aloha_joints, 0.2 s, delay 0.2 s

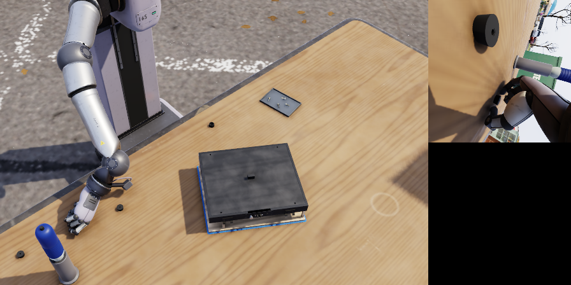R joints 98 43 31 50 -111 -63 51, 520 -560 762, -52 -53 -67, 74 -68 -3, 19, tips 14 18 90, 14 61 91, 5 37 62, -8 34 55. Torso joints 658. Base. Camera 1203 -682 1788, -47 43 -77, 66 75 1
[1.712, 0.755, 0.539, 0.877, -1.936, -1.101, 0.886, 0.23, 0.014, 0.018, 0.090, 0.014, 0.061, 0.091, 0.005, 0.037, 0.062, -0.008, 0.034, 0.055, 0.658, 0.000, 0.000, 0.000]

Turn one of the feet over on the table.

[1.705, 0.750, 0.541, 0.866, -1.930, -1.099, 0.880, 0.14, 0.015, 0.023, 0.090, 0.015, 0.056, 0.092, 0.005, 0.037, 0.062, -0.008, 0.034, 0.056, 0.658, 0.000, 0.000, 0.000]
